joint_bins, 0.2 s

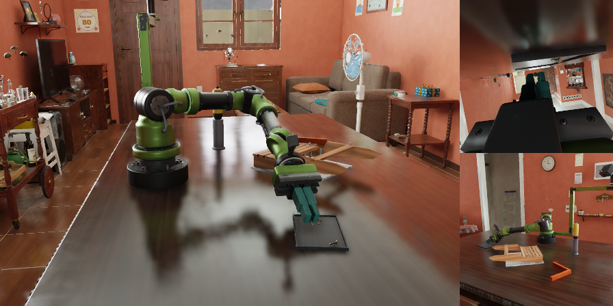R joints -27 92 -77 117 -59 -21 -15, 324 -381 36, 7 -88 -47, 100 9 -2, 6. Camera 73 -1130 382, 11 96 -27, 99 -12 -2

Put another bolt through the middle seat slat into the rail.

128 106 126 120 67 131 155 1
